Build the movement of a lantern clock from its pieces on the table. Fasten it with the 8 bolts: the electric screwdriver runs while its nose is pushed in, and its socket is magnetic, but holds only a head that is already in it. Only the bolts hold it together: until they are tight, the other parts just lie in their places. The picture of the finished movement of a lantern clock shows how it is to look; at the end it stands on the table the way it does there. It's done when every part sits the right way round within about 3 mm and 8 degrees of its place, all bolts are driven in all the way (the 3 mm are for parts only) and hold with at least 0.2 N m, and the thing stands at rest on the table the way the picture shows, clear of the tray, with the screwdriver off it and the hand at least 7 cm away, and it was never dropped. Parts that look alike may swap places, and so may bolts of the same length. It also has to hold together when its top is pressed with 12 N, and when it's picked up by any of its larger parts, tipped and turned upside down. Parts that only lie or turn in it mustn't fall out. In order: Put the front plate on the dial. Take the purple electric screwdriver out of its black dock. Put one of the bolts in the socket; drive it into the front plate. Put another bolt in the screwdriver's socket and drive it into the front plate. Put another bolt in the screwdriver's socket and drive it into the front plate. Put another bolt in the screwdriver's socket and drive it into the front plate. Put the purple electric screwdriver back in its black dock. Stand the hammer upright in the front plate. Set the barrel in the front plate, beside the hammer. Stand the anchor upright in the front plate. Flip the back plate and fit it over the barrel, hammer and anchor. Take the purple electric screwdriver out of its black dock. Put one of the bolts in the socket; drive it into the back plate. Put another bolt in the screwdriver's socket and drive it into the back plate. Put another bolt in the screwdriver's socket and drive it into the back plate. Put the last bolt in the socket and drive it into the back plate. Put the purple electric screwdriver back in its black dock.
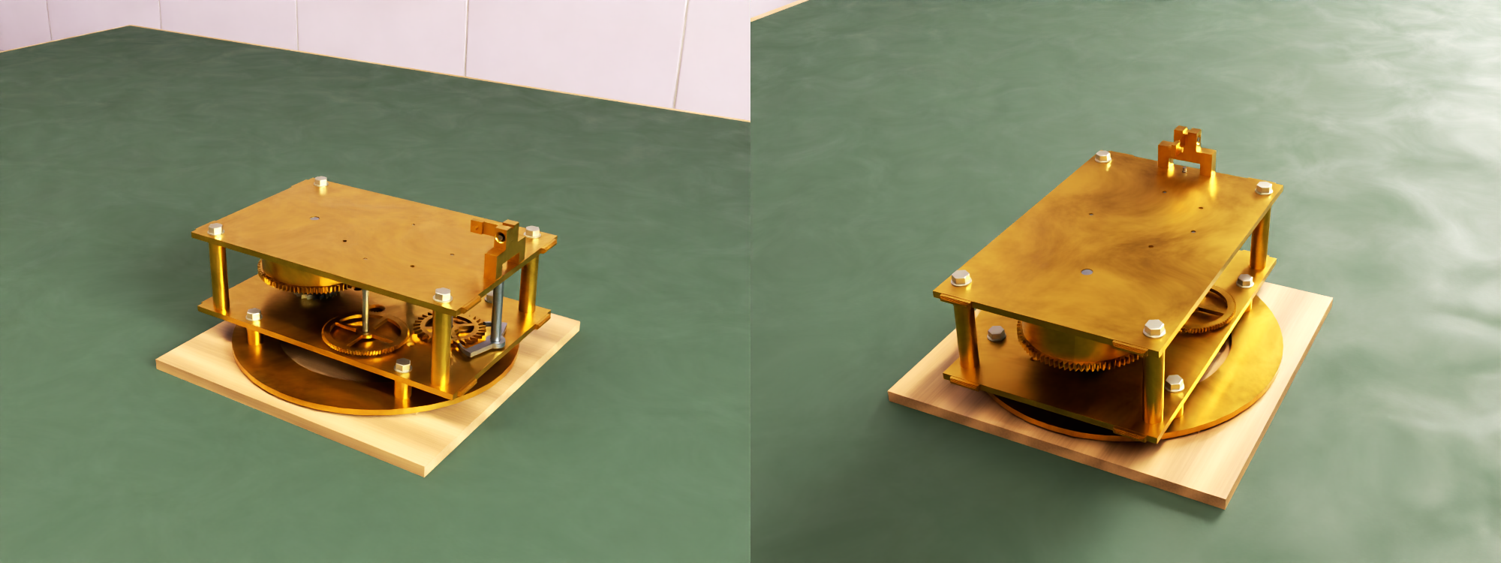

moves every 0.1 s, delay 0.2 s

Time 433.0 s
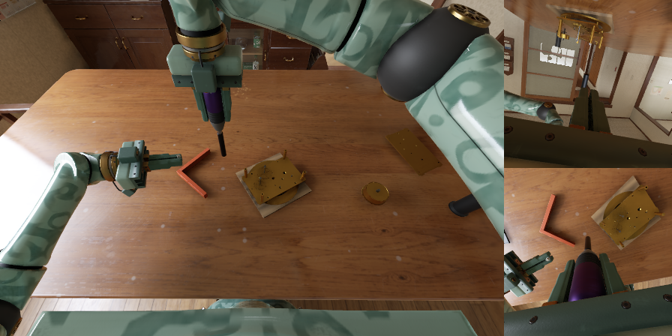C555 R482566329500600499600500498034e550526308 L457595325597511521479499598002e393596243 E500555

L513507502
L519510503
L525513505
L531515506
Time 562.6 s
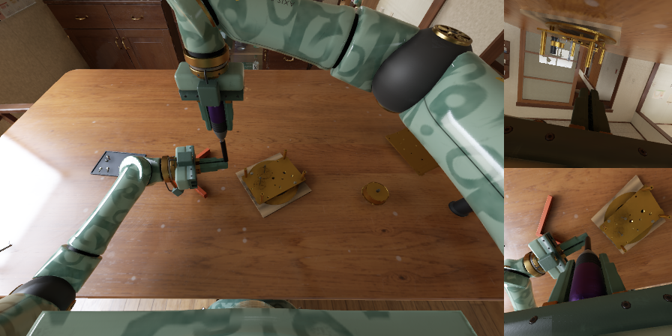C555 R482573330500600499600500498033e551530308 L483607331597512521479499598002e407603251 E500555

R500499500
hold
L499500499
L497499499
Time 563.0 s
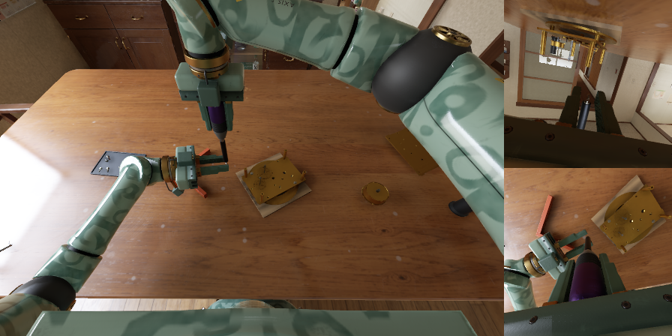C555 R482574330500600499600500498033e551531308 L484606331597512521479499598021e407603251 E500555

R500498499 L494499498
R500496499 L488499497503500502500
R501494498 L483499497506501504500
R504492497 L480500499512503508500
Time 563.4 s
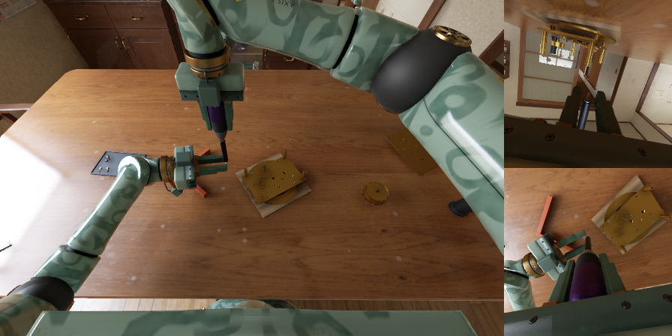C555 R482573330500600499600500498033e550530308 L482606331597512521479499598021e405602250 E500555

R509492495 L478503501518504513500
R515496491 L479505502522505516500
R520500488e522507502 L480505502524507517500
R524503486 L479506503525509518500
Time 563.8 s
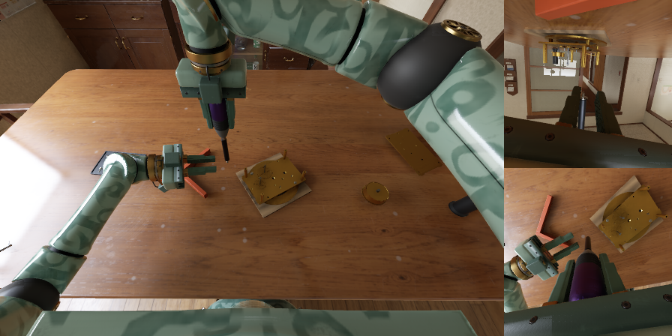C555 R485571329500600499600500498033e555529308 L473607331595522520485476596021e400599250 E500555

R526506484 L479507503526511518500e493494505
R529507483 L478506503526512518500
R530508482 L478505503525513519500
R530508482 L478505504524514519500
